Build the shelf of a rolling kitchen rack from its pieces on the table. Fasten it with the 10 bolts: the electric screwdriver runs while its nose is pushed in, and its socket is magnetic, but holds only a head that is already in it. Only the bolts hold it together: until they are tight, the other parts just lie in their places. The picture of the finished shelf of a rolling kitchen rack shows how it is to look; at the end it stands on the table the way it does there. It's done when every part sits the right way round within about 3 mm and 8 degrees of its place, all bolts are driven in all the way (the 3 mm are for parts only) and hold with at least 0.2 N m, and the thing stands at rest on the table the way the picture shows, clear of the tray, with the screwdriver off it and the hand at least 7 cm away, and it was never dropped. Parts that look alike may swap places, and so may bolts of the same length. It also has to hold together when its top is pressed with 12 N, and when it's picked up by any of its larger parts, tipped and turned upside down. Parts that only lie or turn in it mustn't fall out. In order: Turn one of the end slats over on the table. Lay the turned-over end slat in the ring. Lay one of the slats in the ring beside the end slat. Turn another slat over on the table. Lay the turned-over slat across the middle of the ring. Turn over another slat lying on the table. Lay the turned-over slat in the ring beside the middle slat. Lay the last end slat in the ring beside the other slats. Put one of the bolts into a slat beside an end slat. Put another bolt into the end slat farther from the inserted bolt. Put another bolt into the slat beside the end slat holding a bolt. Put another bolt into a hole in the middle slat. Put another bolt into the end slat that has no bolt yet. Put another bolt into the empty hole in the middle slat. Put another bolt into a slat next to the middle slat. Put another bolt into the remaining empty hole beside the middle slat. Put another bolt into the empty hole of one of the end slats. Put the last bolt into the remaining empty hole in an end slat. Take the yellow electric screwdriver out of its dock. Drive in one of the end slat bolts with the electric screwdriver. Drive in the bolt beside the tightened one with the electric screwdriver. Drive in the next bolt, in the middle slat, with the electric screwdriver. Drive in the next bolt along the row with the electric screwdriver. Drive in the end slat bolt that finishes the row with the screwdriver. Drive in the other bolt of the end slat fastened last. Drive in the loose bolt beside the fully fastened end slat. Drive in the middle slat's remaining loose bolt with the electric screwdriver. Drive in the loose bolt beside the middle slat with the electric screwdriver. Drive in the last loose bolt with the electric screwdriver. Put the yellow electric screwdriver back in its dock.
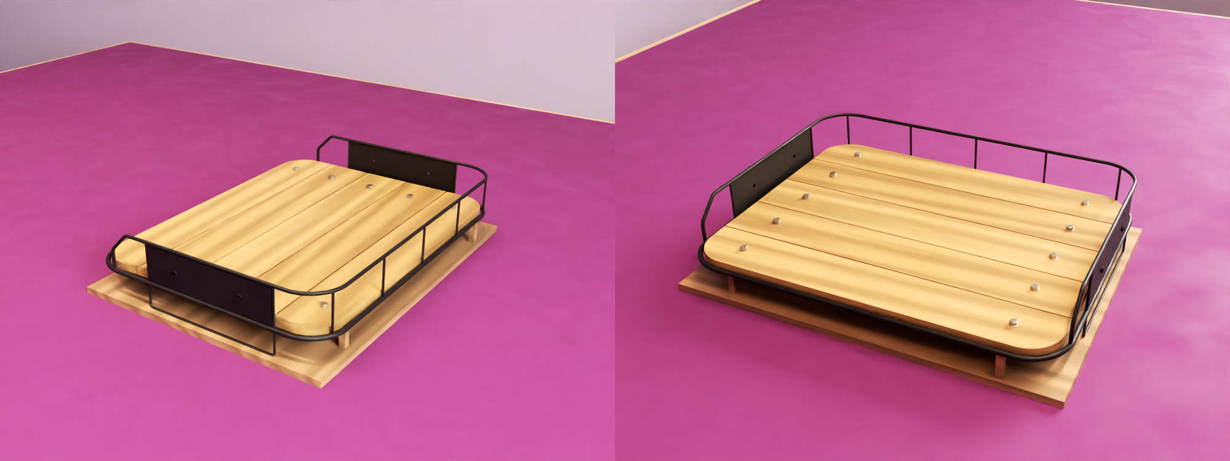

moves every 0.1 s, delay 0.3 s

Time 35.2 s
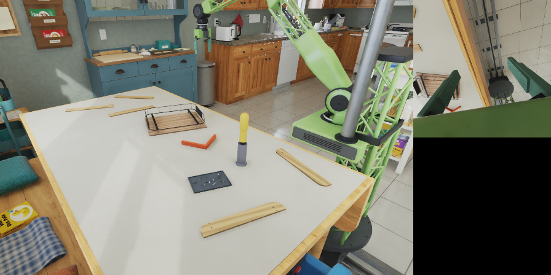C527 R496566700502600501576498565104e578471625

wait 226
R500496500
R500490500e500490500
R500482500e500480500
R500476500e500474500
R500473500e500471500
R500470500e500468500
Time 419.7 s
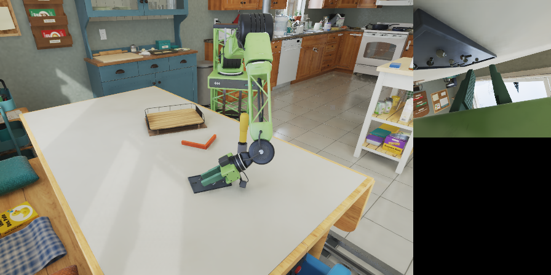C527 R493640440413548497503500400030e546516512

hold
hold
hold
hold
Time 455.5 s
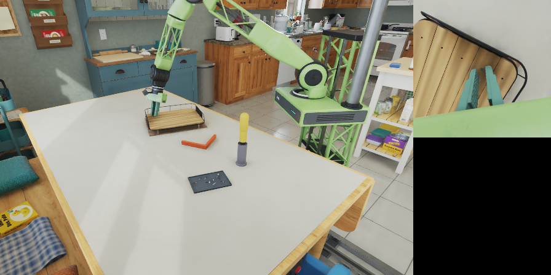C527 R424639588481594471415499552016e488476597

hold
hold
hold
hold
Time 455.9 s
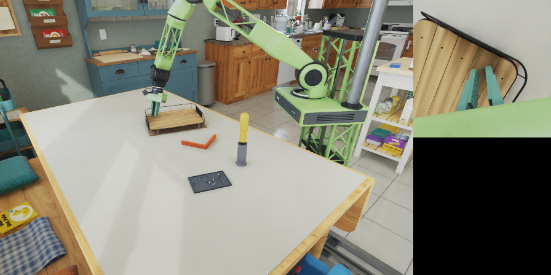C527 R424639588481594471415499552016e488476597

hold
hold
hold
hold
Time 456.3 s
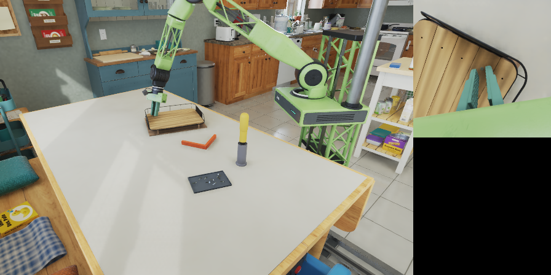C527 R424639588481594471415499552016e488476597

hold
hold
hold
hold
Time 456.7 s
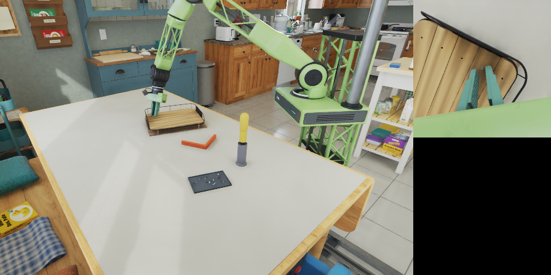C527 R424639588481594471415499552016e488476597

hold
hold
hold
hold
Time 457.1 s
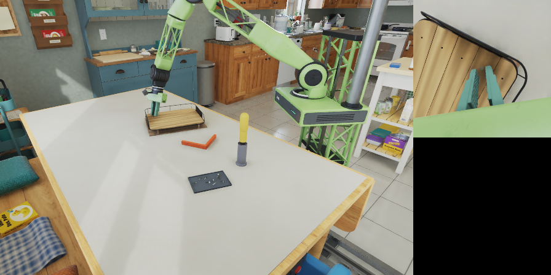C527 R424639588481594471415499552016e488476597

hold
hold
hold
hold
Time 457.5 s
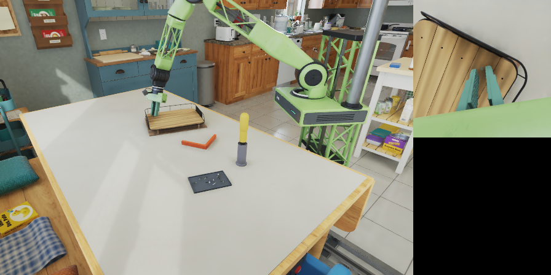C527 R424639588481594471415499552016e488476597

hold
hold
hold
hold
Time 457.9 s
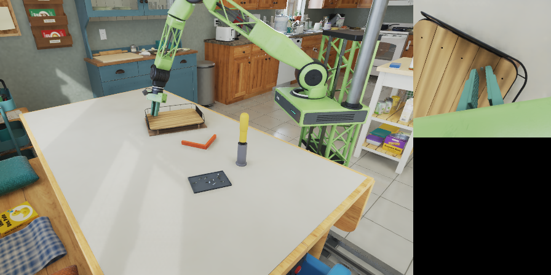C527 R424639588481594471415499552016e488476597

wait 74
R500497500
R500491500
R500483500
R500475500
R500472499
R500477499
R500487500
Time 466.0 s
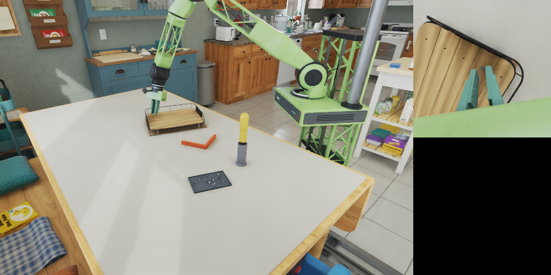C527 R424635588481594472415499552016e490474596

R500495500
R500499500
hold
hold
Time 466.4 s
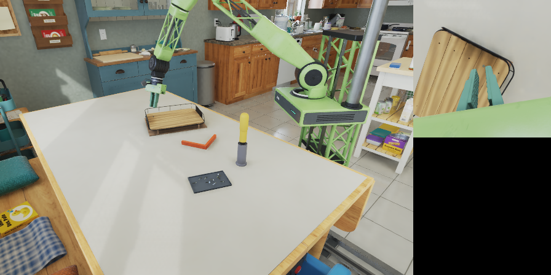C527 R424625588481594472415499552016e495467595

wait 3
B499500501
B498503509
B495508524
B490514541
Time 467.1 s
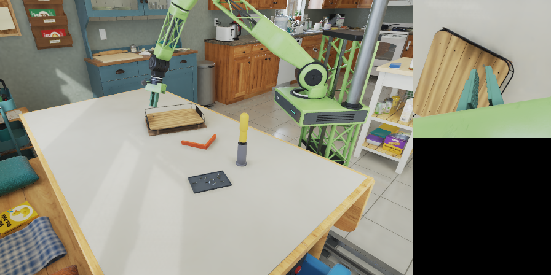C527 R424625588481594472415499552016e495467595

B487519555
B486523563
B487525567
B489524565
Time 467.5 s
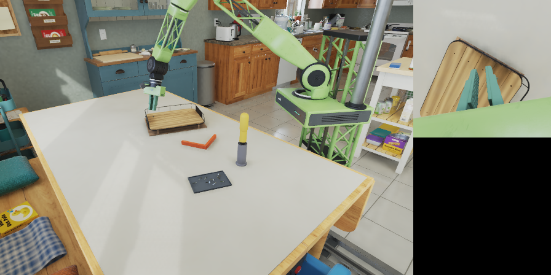C527 R426625570484594470411499546016e496467582

B491522558
B494518547
B496512532
B498505515
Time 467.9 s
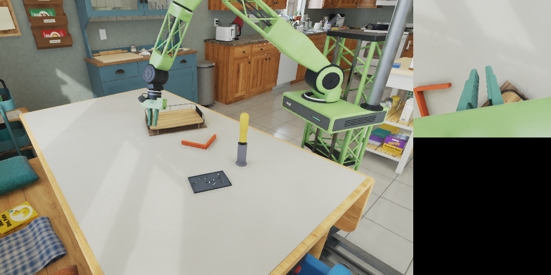C527 R437625517490594468404499528016e504467543

hold
hold
hold
hold
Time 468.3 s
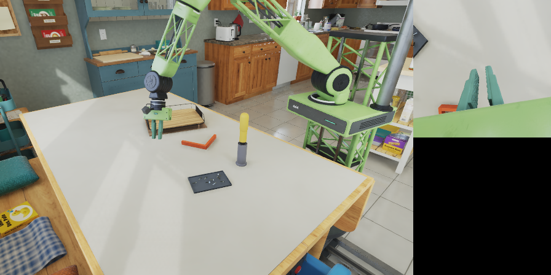C527 R446625490493594467402499518016e510467523

hold
hold
hold
hold
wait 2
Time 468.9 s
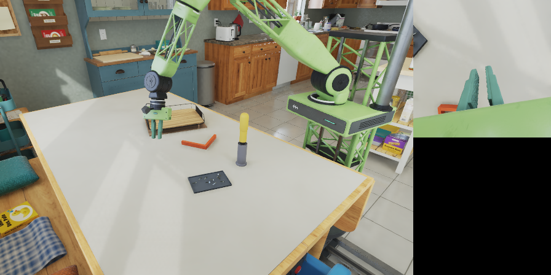C527 R446625491493594467402499518016e510467523

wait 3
R501500499
R503501498502497498500
R507502496504495495500
R511503493505492492500
R513503492507490491500
R514503493509488490500
R514503493510488490500
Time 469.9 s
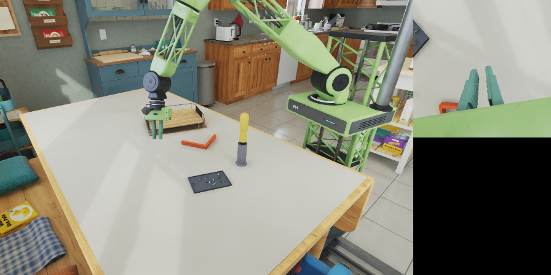C527 R448626490497595469401502514016e510467522

R514503494510489491500
R514503493511489491500
R514503493512489492500
R514503493512489493507
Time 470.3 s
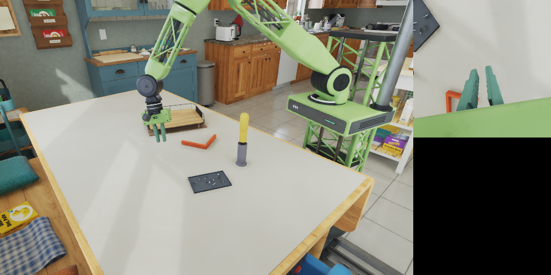C527 R453627487515597483401515499016e509471514

R513502494512488494500
R512503494513488494510
R511503494514489495500
R510502495514489497500
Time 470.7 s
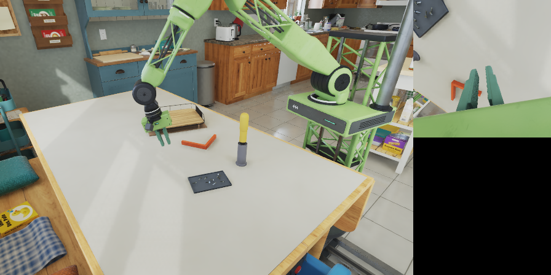C527 R460628484527596503405527487020e509475504

R510501495513488498500
R509502494513488498500
R509503493513488499500
R509502493513487501500
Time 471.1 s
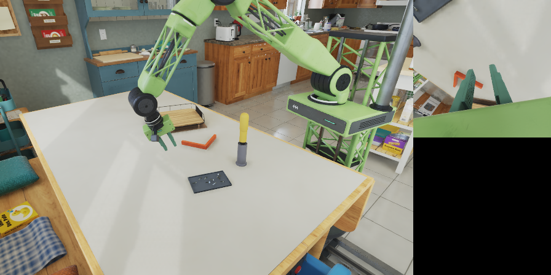C527 R464629482531591527410537477030e510479492

R508501493513487502500
R507500493512487503500
R506501493512487503500
R506500493511486504500
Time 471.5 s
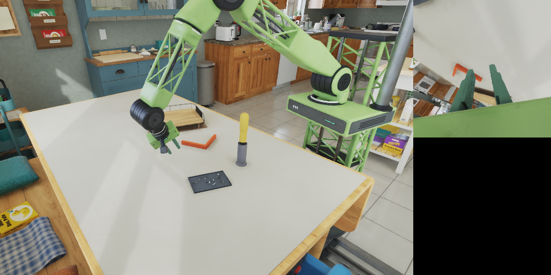C527 R468630480525584549415543469030e513483480

R505501492510486505500
R506500493509486506500
R505500492509486507500
R504499490508485507500
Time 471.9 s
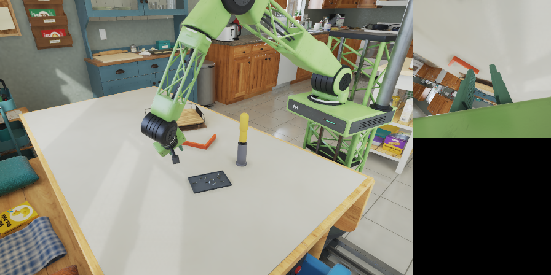C527 R470630476509575566420545460030e518485468

R504498490506485507500
R504498490505485508500
R504499489504484508500
R504499489503484508500
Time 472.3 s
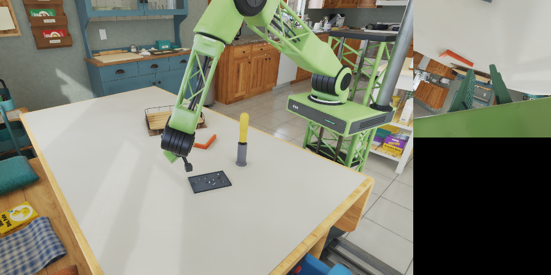C527 R472630472487565574426543449030e524486458

R505498489502484508500
R505499488501484508500
R504500487500484508500
R504500488499484507500
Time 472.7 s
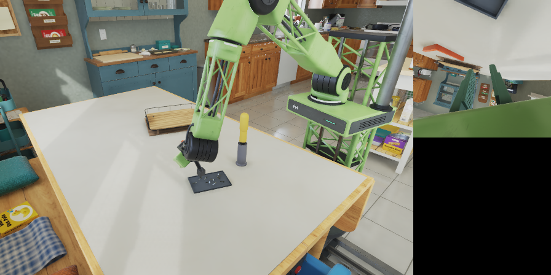C527 R474629468462558572435538435030e531485450

R506501487497484507500
R506501487496484507500
R506502486496484506500
R505504486495484505500
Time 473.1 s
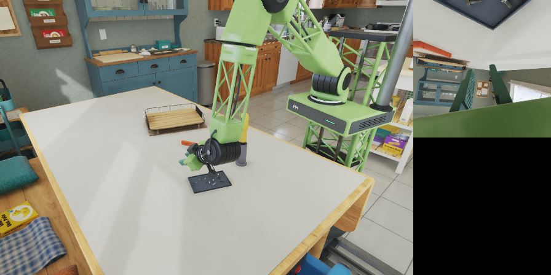C527 R476629461437552558450531419030e538483444

R506504486494484504500
R506504486493484504500
R507505485492484503500
R507507485491484502500
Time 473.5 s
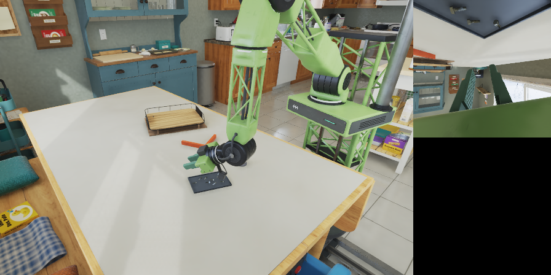C527 R479630455423550540467522408030e540483442

R507507486491485501500
R507510487492486501500
R506514490494489501500
R504516494496493500500
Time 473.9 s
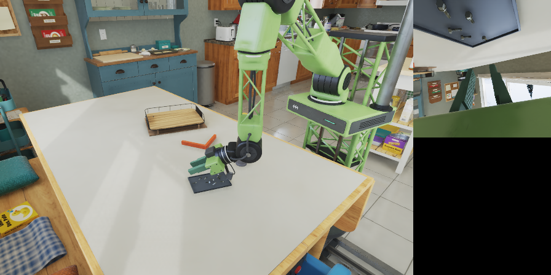C527 R483633448414550511492508401030e538485442

R501513497
R500510499
R500506500
R500502501
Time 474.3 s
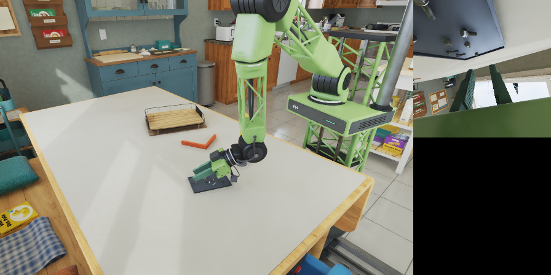C527 R485638444413550495505500400030e534491442

hold
hold
hold
hold
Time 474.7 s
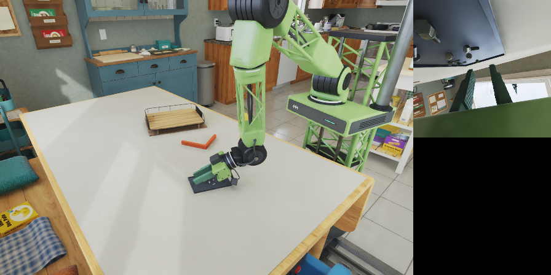C527 R485641444413550495505500400030e534493441

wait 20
R500500500500500500482
R499502501
R499505502500500500482
R499507502
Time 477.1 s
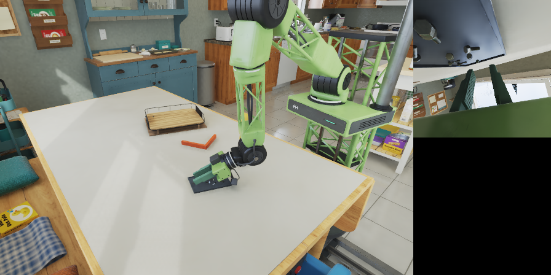C527 R485641444413550495505500400029e534493441

R499507502
R499507502
R499506501
R499504500
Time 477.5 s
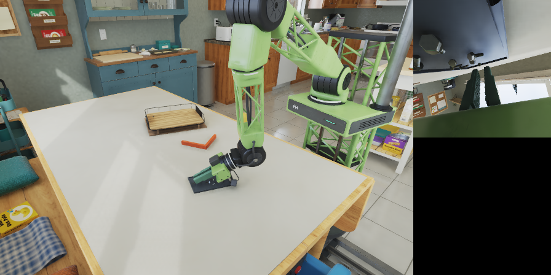C527 R485643445413550495505500400011e532495441

R499502499
R499502499
R499502499500500500489
hold
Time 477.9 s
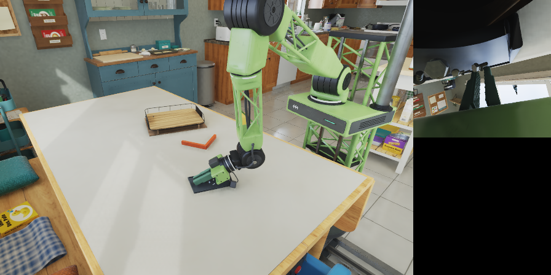C527 R484645445413550495505500400011e531497441

hold
hold
hold
hold
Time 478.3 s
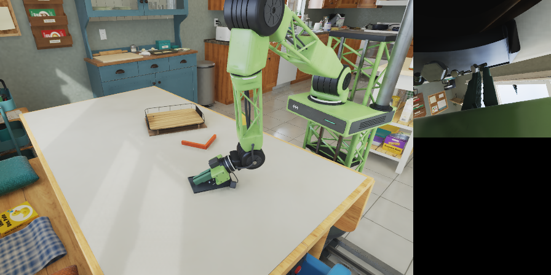C527 R484645445413549495505500400006e531497440

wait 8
R500500500
R500498500
R500497500
R500494500
R500488500
R500479501
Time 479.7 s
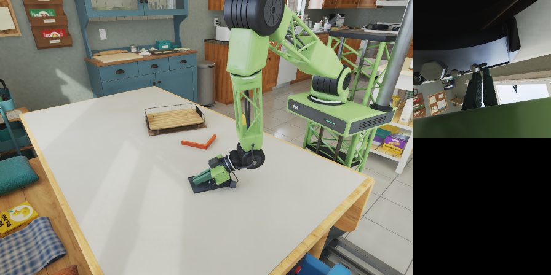C527 R484644445413549495505500400006e531497441

R500468501
R500461500
R501459499
R500459499
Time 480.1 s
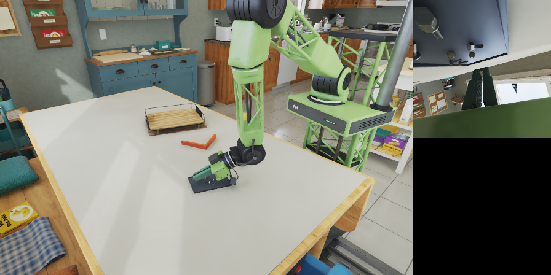C527 R484639445413549495505500400006e533491443

R499457500
R500457500
R501459500
R500465500
